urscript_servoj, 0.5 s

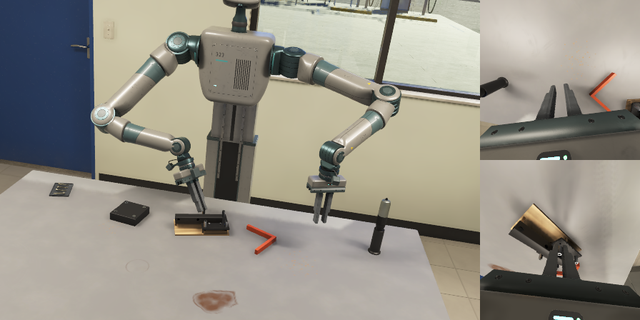R joints 39 37 -85 119 -152 57 -153, 441 -27 62, 26 46 -85, -86 51 1, 11. L joints 78 63 -105 102 79 -66 65, 538 425 148, 0 0 -100, 38 -92 0, 21. Torso joints 849. Camera 2166 275 1020, -92 -9 -39, -14 99 10
servoj([0.6873, 0.6545, -1.4914, 2.0853, -2.6454, 0.9958, -2.6719]) # right
rq_move(234) # right
servoj([1.3689, 1.0962, -1.8389, 1.7774, 1.3772, -1.1552, 1.1325]) # left
rq_move(214) # left
set_torso([0.849])

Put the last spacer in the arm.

servoj([0.6834, 0.6519, -1.4932, 2.0756, -2.6482, 0.9886, -2.6739]) # right
rq_move(255) # right
servoj([1.3687, 1.0960, -1.8388, 1.7764, 1.3781, -1.1548, 1.1313]) # left
